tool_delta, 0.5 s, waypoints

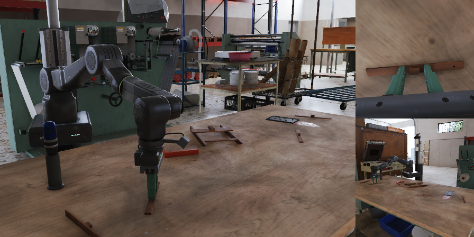R -74 399 840, 0 100 0, -6 0 -100, 34. Base. Camera 420, 0 23 97, 100 1 0

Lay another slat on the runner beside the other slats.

R500500502500500500466
